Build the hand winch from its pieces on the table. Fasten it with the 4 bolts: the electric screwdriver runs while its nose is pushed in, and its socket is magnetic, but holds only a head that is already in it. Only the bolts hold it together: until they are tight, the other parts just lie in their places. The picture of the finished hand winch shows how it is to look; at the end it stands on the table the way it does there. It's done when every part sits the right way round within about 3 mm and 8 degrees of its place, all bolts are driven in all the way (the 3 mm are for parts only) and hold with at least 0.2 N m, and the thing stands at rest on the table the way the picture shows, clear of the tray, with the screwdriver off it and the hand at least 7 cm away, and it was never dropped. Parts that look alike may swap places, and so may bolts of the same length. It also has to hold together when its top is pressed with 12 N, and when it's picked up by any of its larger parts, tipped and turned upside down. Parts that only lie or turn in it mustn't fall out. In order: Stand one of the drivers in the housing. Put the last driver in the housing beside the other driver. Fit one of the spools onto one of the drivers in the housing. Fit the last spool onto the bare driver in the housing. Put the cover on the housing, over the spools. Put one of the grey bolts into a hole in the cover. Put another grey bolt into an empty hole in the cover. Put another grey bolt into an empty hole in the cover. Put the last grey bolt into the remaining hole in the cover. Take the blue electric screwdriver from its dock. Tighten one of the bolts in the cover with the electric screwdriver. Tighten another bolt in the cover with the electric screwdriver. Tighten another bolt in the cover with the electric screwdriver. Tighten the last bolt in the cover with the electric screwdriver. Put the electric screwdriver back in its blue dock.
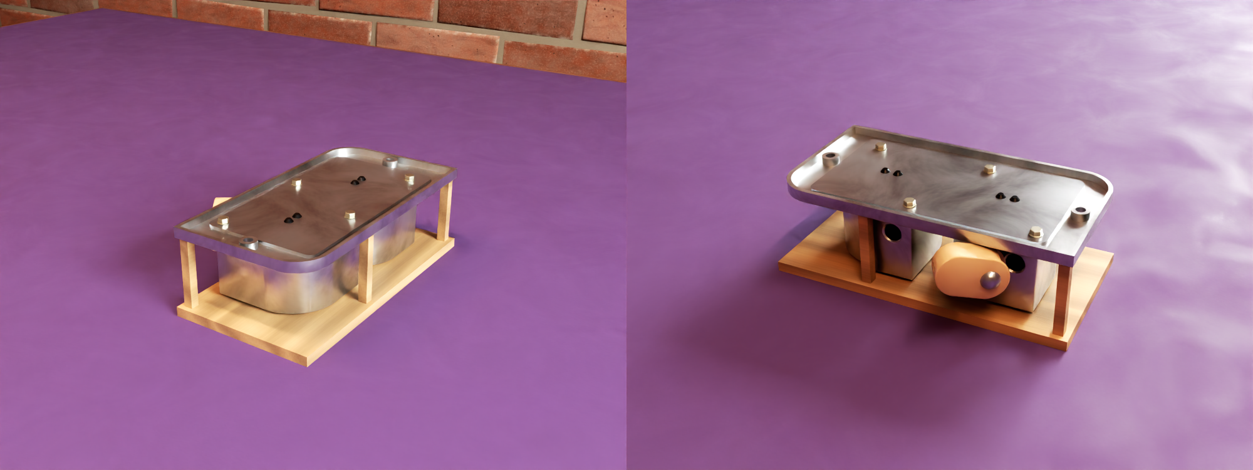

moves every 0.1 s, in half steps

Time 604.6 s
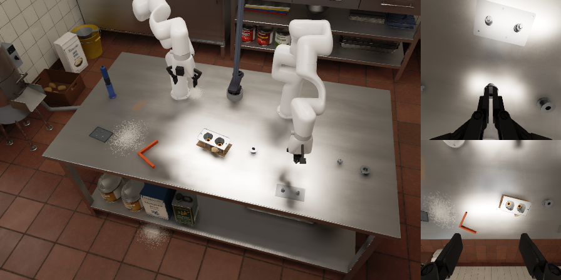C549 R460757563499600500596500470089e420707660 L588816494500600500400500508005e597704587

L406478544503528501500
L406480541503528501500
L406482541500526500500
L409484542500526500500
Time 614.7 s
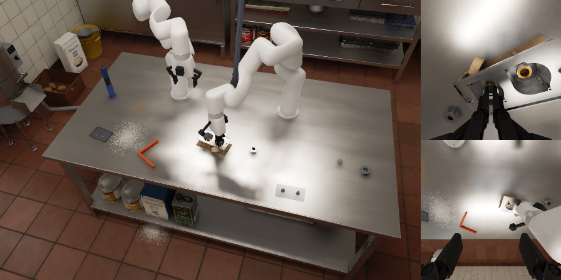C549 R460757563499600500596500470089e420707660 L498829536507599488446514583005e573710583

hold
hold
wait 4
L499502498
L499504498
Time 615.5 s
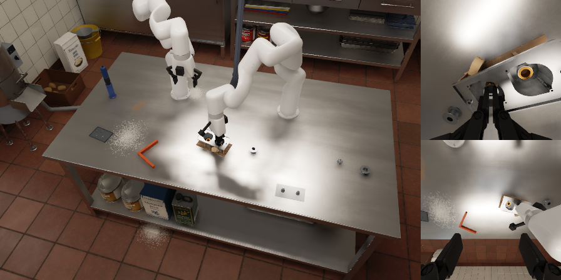C549 R460757563499600500596500470089e420707660 L498830536507599488447514583005e573710583

L500504500502500499500
L500504500
L500504500
L499504503
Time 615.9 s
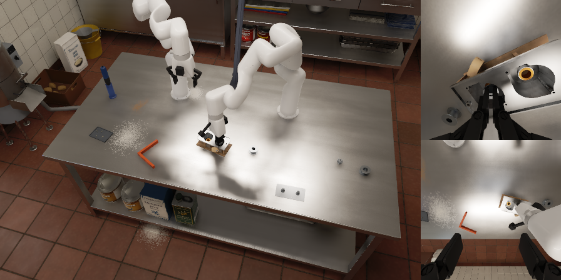C549 R460757563499600500596500470089e420707660 L498831536508599489447514583005e572710583

L499504503
L499506503
L498506505
hold
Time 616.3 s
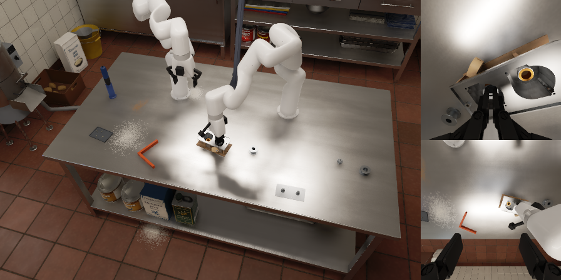C549 R460757563499600500596500470089e420707660 L497831536508599488446514583006e572710583

L499506503506502504500
L501504502510502506500
L503504501511500508500
L503502501510500506500
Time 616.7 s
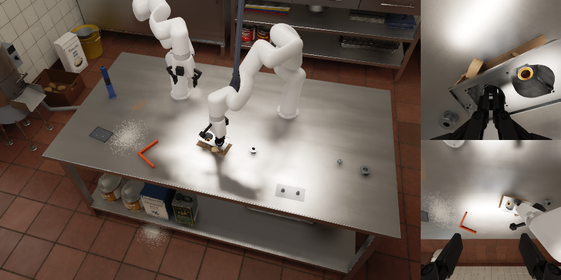C549 R460757563499600500596500470089e420707660 L498831536504600494446507584006e573710582

L502502499512500505500
L502504499509500504500
L502504499506500504500
L500504500504500503500
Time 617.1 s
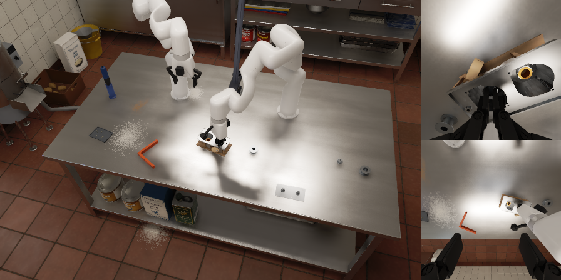C549 R460757563499600500596500470089e420707660 L498832536501600500447501585006e573710580

L500504500
L500504500
hold
L502502499
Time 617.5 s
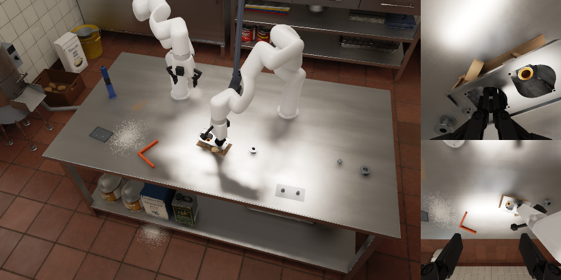C549 R460757563499600500596500470089e420707660 L498833536500600500447500584006e573711580

L500504500
hold
L500504500
hold
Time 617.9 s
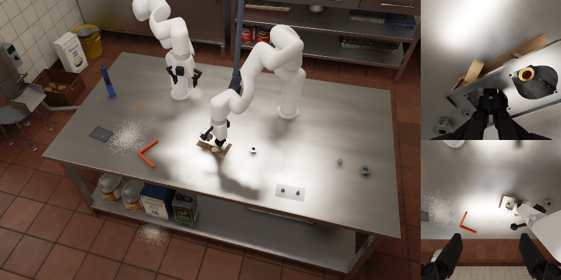C549 R460757563499600500596500470089e420707660 L498833535500600500446500584006e573711580

L500504500
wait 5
L500502500
hold
hold
hold
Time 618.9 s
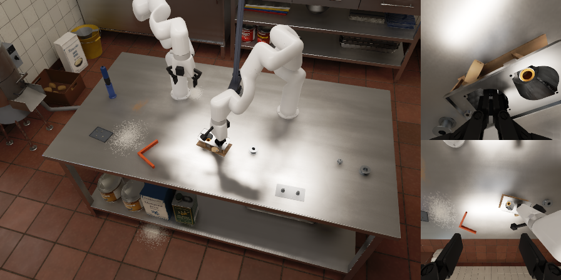C549 R460757563499600500596500470089e420707660 L498834535500600500446500584005e572711580

Le504502491
hold
hold
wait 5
L500502500500500500514
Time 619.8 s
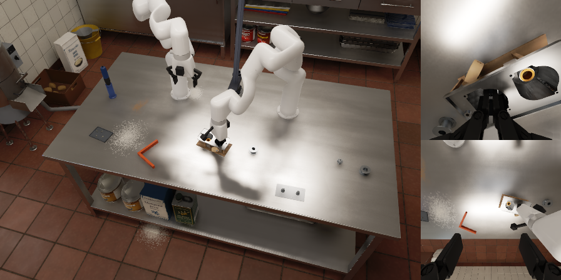C549 R460757563499600500596500470089e420707660 L498834535500600500446500584005e573711579

L500502500500500500505
hold
hold
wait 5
L500500500
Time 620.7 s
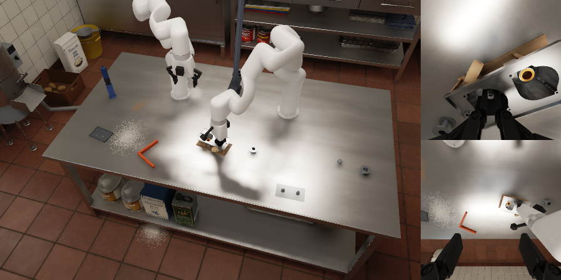C549 R460757563499600500596500470089e420707660 L498834535500600500446500584011e573711579

L501496502
L501490502
L499482498
L501474497
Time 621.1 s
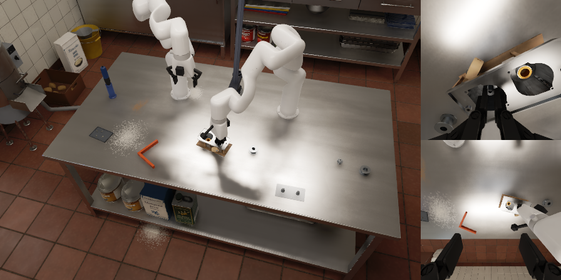C549 R460757563499600500596500470089e420707660 L498831536500600500446500584011e574710580

L504470498
L513466495500502500500
L529466492500504500500
L550466488500508500500
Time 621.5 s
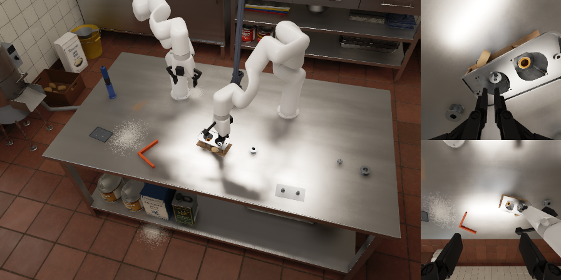C549 R460757563499600500596500470089e420707660 L503824534500600500448500586011e579708583

L565470487502510499500
L583472482502512499500
L596476482502514499539
L604482478500514500500
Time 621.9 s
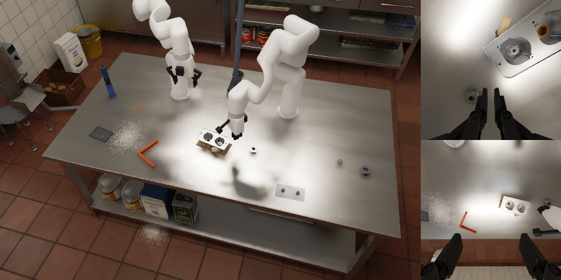C549 R460757563499600500596500470089e420707660 L521818531500600500457500590012e589704592

L606486475500514500500
L613488476501514497500
L609488480501514497500
L606490479500514500500
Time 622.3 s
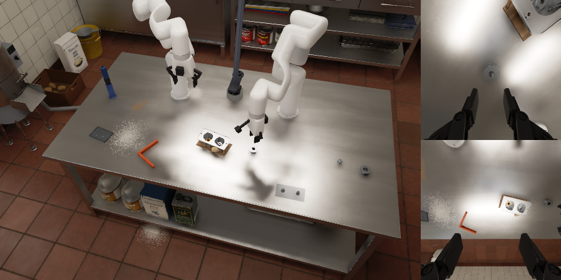C549 R460757563499600500596500470089e420707660 L545815526500600500467500594047e599703602

L602492479500514500500
L604494478499514498500
L604496478501514497500
L605498477502514499500
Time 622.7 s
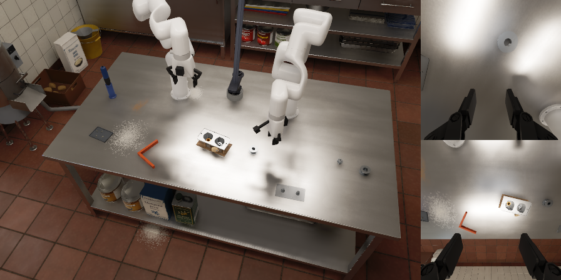C549 R460757563499600500596500470089e420707660 L567814521501600500478500597050e605704608

L608498478500514500500
L608500478499514498500
L610502477499514498500
L605502477499516498500
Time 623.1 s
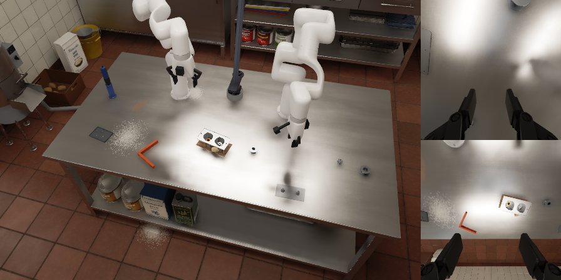C549 R460757563499600500596500470089e420707660 L591815517500600500488500599050e607704611

L604502478501514497500
L604502478501514497500
L606504479500514500500
L606510479500514500500
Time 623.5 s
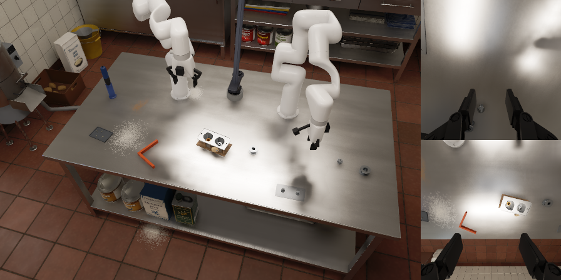C549 R460757563499600500596500470089e420707660 L614815513500600500499500600050e607704607

L604516478499514498500
L600522480499514498500
L598526481500514500500
L587530485500512500500
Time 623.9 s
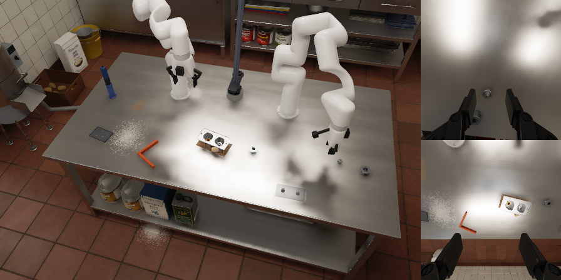C549 R460757563499600500596500470089e420707660 L635820509500600501510499599050e605704595

L568532488499510498500
L550532488499506498500
L529528492499504498500
L515520494
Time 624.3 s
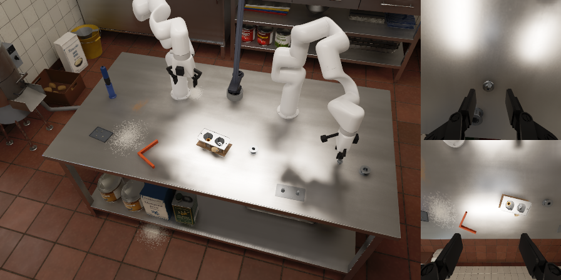C549 R460757563499600500596500470089e420707660 L645827507501600501515499599050e603705583

hold
hold
hold
hold
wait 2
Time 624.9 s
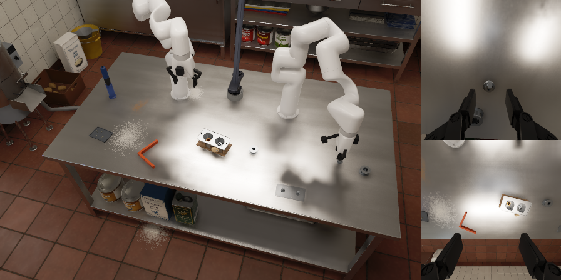C549 R460757563499600500596500470089e420707660 L645827506501600500515500599050e603706581

hold
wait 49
L502502499500504500463
L507506496500512500500
L511512495500520500500
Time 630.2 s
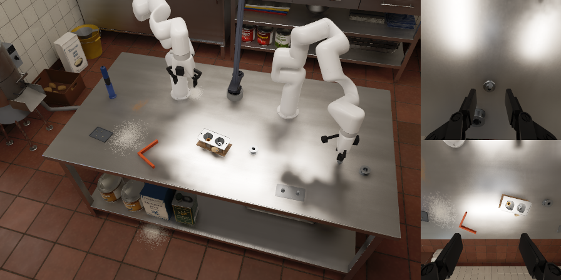C549 R460757563499600500596500470089e420707660 L646828506501600500520500598045e603706580

L512516494498524501500
L511520495498522501500
L509520495500516500500
L505520497500512500500
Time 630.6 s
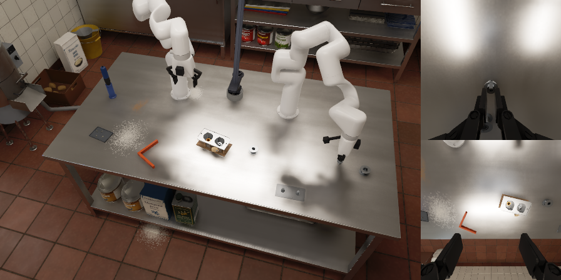C549 R460757563499600500596500470089e420707660 L648832505501600500535500594013e602707575

L504516498500506500500
L502512499
hold
hold
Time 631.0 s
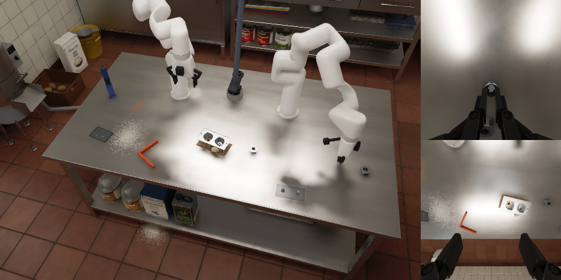C549 R460757563499600500596500470089e420707660 L648834505501600500536500593013e602709573

hold
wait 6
L500502500
L498502501
L498504501
